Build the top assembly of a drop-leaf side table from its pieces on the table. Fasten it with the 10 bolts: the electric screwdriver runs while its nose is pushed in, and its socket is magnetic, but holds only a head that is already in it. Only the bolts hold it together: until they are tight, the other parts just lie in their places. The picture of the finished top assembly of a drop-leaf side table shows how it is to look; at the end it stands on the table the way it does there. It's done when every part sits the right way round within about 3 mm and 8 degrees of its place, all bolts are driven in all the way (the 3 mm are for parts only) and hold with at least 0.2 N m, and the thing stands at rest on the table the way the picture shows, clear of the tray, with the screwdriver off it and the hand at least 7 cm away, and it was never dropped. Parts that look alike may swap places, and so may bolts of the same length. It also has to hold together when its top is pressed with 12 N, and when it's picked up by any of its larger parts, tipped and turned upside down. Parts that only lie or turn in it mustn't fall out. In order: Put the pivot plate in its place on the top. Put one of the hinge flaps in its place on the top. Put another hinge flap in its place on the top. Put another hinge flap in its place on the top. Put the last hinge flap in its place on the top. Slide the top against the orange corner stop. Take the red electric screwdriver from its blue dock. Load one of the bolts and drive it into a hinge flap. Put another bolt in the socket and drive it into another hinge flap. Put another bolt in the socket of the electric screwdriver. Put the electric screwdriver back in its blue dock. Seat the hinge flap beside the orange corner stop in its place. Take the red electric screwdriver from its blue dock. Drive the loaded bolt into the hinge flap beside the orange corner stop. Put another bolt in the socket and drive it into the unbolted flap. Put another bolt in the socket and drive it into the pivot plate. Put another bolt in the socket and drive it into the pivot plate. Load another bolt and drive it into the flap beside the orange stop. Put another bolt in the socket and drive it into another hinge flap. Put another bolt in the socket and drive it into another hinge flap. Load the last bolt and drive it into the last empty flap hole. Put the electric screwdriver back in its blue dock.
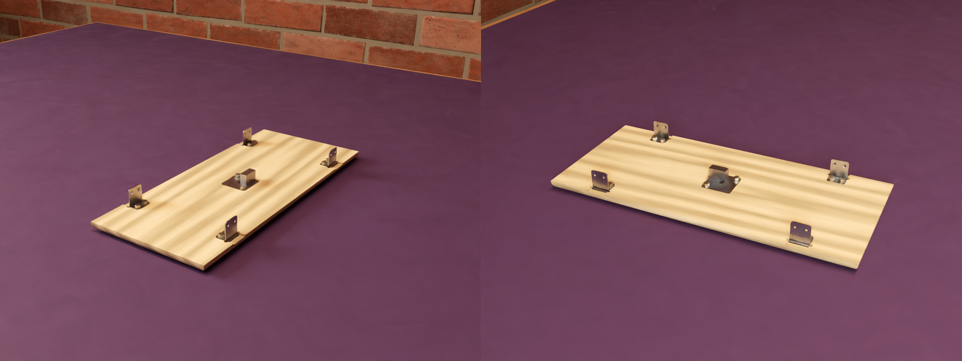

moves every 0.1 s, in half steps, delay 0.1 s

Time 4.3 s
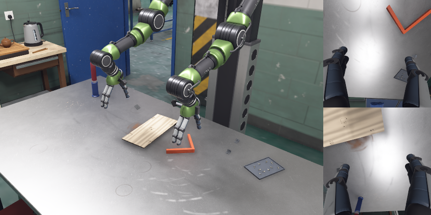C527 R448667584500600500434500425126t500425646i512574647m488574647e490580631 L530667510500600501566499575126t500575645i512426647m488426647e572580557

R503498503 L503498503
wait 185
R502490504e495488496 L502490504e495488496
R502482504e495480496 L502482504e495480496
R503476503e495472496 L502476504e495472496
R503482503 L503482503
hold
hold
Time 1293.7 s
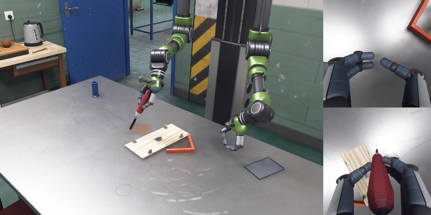C527 R481665571455589496466488593019t500482644i512518646m488518646e532605670 L576697530465593492452490587011t500515630i512486631m488486631e613605594

R428478609491546492500
R427480611490548494500
R427480611490546494500
R424480611491546492500
R422478610491546492500
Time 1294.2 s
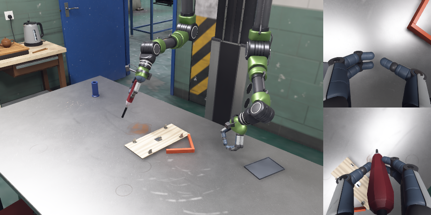C527 R466661593461592503497496600019t500482644i512518646m488518646e539604679 L576697530465593491452490587011t500515630i512486631m488486631e613605594

R422476610491548492500
R422474610492548494500
R422474610492546494500
R422474610492546494500
R424476611491546492500
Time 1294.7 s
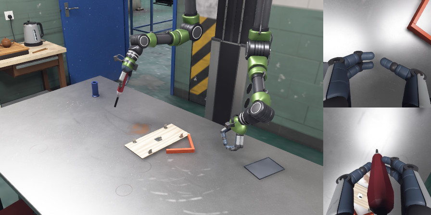C527 R451657614468594508528502596019t500482644i512518646m488518646e544604677 L576697530465593491452490587011t500515630i512486631m488486631e613605594

R427478611491546492500
R427478611491546492500
R425478612491546492500
R424478611491548492500
R424480611492548491500
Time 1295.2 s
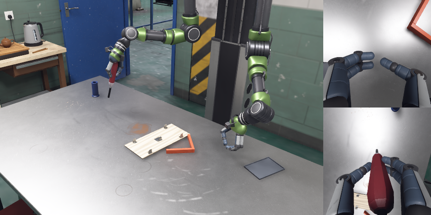C527 R436653636477597510557505582019t500482644i512518646m488518646e541604671 L576697530465593491452490587011t500515630i512486631m488486631e613605594

R422480610492546491500
R421478611494546492500
R422476613491546492500
R424474614491546492500
R425474612491546492500
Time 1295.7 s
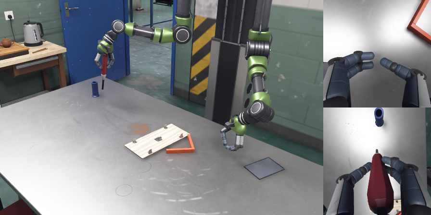C527 R420650658486599509580505559019t500482644i512518646m488518646e528605668 L576697530465593491452490587011t500515630i512486631m488486631e613605594

R429474611492546491500
R432476608494546492500
R435480605494544492500
R441488594492540494500
R450498581494532495500t500518493
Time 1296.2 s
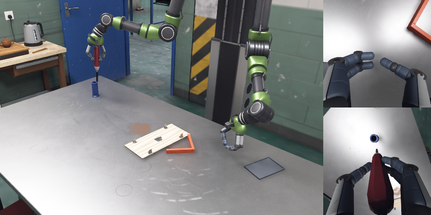C527 R405646679495600506595503531019t500482644i512518646m488518646e510603671 L576697530465593491452490587011t500515630i512486631m488486631e613605594

R465508560495524496500
R479516537
R490514518500508500500
R498508506
Rt500519492
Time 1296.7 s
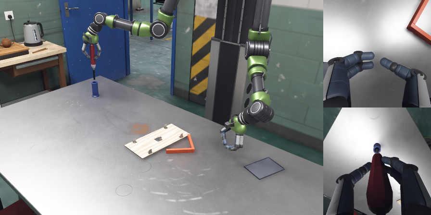C527 R398648691499600503599500516019t500482644i512518646m488517646e500600675 L576697530465593491452490587011t500515630i512486631m488486631e613605594

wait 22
Rm500484494
hold
hold
R503502500498500499500
R501512498497500497500
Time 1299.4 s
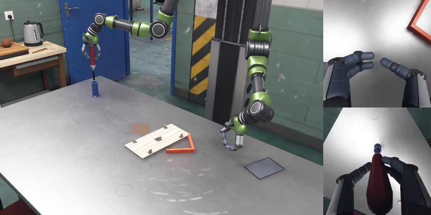C527 R397649691499600503599501515019t500482644i512518646m488517646e500600675 L576697530465593491452490587011t500515630i512486631m488486631e613605594

R501526498
R501540498498500496500
R503556500
R503566500
R504574501
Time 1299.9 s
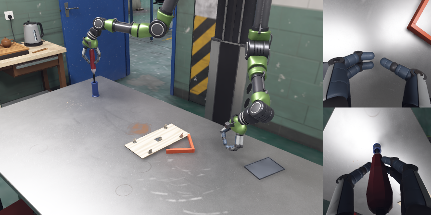C527 R397656691501600502599498515019t500482644i512518646m488517646e499599675 L576697530465593491452490587011t500515630i512486631m488486631e613605594

R504576501
R504568501
R503556500
R503536500
R503518500
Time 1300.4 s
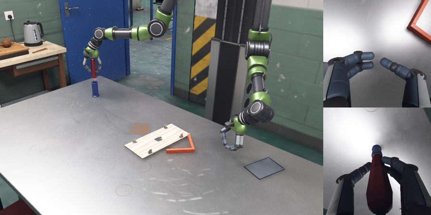C527 R397671691502600502599498515019t500482644i512518646m488517646e498598675 L576697530465593491452490587011t500515630i512486631m488486631e613605594

hold
hold
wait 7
R503498500
R503502500
R503504500
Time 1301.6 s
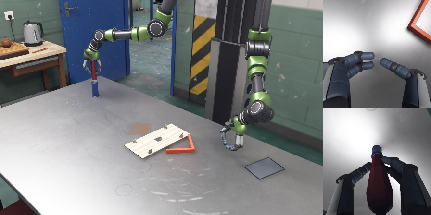C527 R397673691501600502599498515019t500482644i512518646m488517646e497598675 L576697530465593491452490587011t500515630i512486631m488486631e613605594

R501506498
R501506498
R500506500
R504496501t500518493
hold
